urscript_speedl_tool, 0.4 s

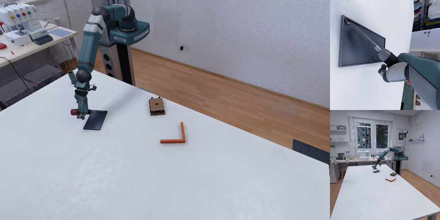R -476 741 664, -57 81 -16, 48 17 -86, 0, tips 35 65 102, 20 40 65, 5 40 64. Base. Camera 780, 1 71 70, 100 -2 0

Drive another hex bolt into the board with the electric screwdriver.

speedl(in_tool([0.012, 0.001, -0.002, 0.00, -0.02, -0.02]), a=5)
rq_move(255)
set_thumb([0.000, 0.000, 0.000])
set_index([-0.003, 0.000, -0.002])
set_middle([0.000, 0.000, 0.000])
set_base([0.000, 0.000, 0.000])
